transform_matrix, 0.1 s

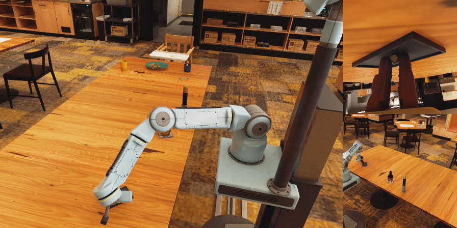R 588 292 20, 15 -56 -82, 97 26 0, 10. Base. Camera 219 992 881, 17 -85 -49, -97 -22 4
matrix: -0.210 0.966 0.149 0.588 0.791 0.257 -0.556 0.292 -0.575 0.001 -0.818 0.020; gripper: 0.010
base: 0.000 0.000 0.000

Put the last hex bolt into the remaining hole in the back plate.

matrix: -0.209 0.966 0.150 0.587 0.794 0.257 -0.551 0.292 -0.571 0.004 -0.821 0.024; gripper: 0.000
